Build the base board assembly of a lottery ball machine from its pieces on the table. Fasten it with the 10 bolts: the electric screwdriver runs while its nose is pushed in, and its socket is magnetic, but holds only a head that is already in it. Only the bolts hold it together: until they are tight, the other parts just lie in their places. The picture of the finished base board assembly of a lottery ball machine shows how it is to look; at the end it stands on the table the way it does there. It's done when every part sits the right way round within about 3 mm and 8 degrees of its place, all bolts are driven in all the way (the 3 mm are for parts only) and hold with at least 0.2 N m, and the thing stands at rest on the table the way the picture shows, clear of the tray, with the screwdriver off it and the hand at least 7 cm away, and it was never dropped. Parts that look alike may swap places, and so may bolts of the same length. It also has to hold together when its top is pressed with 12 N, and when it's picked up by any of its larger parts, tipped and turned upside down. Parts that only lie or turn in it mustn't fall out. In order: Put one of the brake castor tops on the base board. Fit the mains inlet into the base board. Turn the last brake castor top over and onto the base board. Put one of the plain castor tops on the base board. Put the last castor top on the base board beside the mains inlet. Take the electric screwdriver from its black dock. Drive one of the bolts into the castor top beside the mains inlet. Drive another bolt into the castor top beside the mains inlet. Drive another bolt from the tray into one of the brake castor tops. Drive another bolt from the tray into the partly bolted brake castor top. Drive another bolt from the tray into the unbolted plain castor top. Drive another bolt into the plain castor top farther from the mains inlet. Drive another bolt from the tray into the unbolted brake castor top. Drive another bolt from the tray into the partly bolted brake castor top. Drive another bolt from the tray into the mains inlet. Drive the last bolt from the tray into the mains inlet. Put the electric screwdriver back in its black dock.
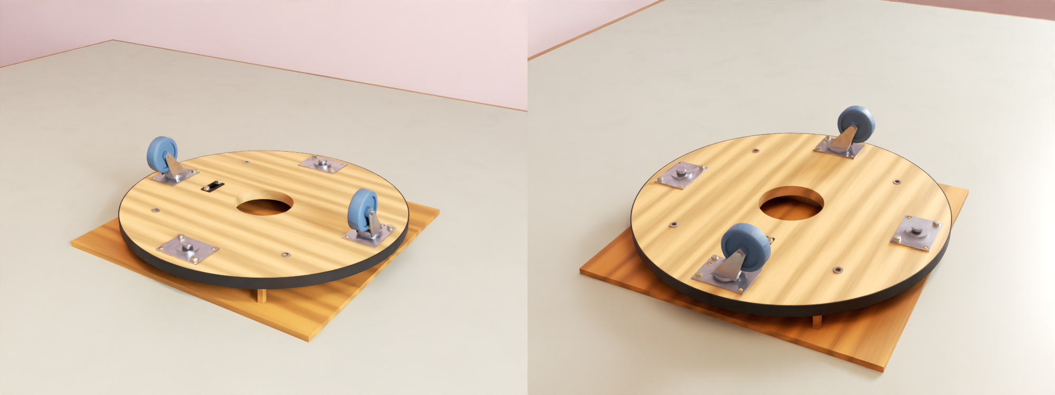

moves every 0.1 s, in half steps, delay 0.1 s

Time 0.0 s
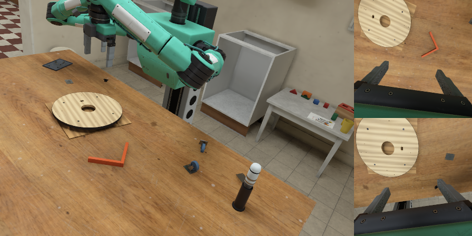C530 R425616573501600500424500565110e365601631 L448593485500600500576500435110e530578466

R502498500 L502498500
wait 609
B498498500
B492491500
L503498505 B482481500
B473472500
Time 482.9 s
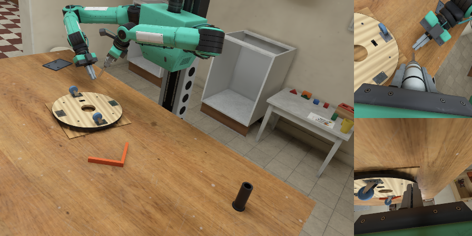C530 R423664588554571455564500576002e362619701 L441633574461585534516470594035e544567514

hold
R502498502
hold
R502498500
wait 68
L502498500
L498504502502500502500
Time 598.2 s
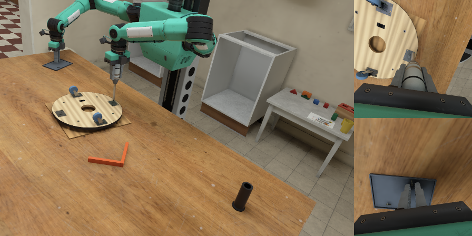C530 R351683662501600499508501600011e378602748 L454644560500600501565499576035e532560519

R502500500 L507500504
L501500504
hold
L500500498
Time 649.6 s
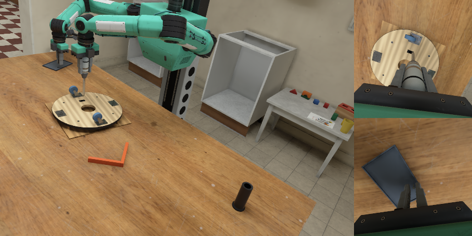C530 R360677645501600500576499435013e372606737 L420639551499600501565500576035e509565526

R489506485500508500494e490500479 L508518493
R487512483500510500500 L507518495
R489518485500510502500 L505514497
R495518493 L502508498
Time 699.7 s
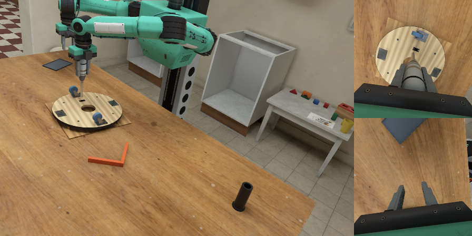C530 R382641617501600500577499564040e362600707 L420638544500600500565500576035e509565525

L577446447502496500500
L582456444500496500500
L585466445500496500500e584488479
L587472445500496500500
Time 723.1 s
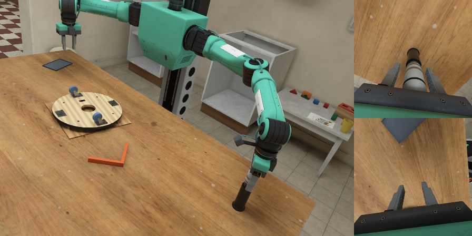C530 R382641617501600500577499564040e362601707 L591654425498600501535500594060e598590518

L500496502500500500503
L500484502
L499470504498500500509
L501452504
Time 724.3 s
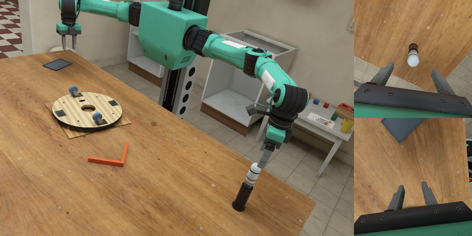C530 R382641617501600500577499564040e362601707 L591624426498600500535501594088e595580518

L499464504
L502480502
L499492504500500500505
hold
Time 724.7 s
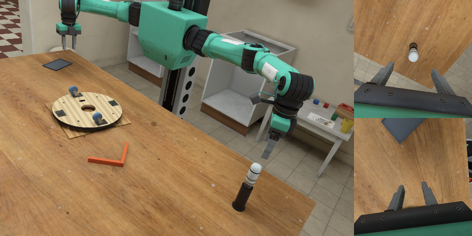C530 R382641617501600500577499564040e362601707 L591617425498600500535500594088e592576518

L501498504500500500497
hold
L499496504
hold
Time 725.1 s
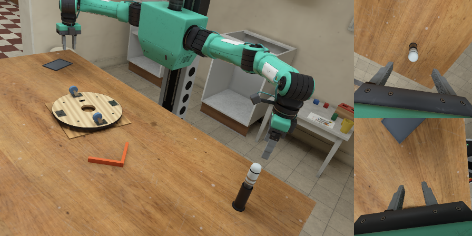C530 R382641617501600500577499564040e362601707 L591617425498600500535500594090e592576518

hold
hold
hold
hold
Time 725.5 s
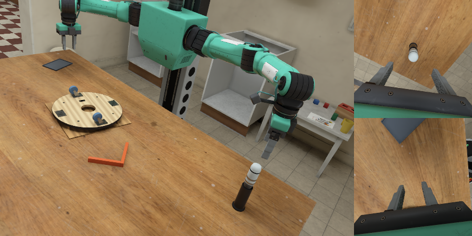C530 R382641617501600500577499564040e362601707 L591617425498600500535500594090e592576518

hold
hold
hold
hold
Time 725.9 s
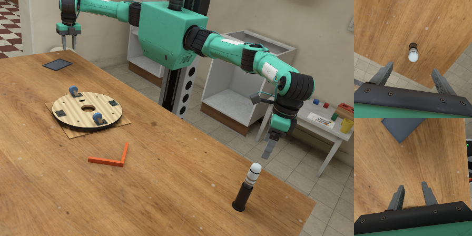C530 R382641617501600500577499564040e362601707 L591617425498600500535500594090e592576518

done
